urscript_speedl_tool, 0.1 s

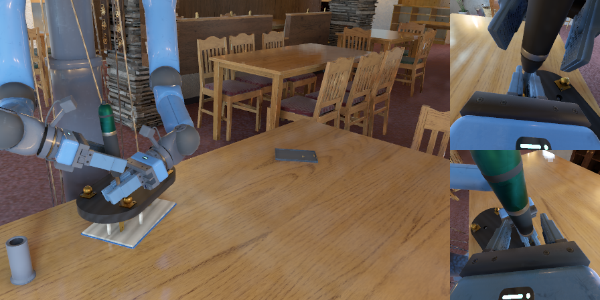R -223 361 800, 81 43 40, 46 -6 -88, 62. L -232 436 782, -65 33 -68, -70 9 71, 14. Base. Camera 573, 1 38 92, 100 -3 0

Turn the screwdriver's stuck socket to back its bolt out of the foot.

speedl(in_tool([0.000, 0.000, 0.000, 0.00, 0.00, 0.00]), a=5) # right
rq_move(87) # right
speedl(in_tool([-0.002, -0.013, -0.001, 0.34, -0.01, -0.15]), a=5) # left
rq_move(255) # left
set_base([0.000, 0.000, 0.00])
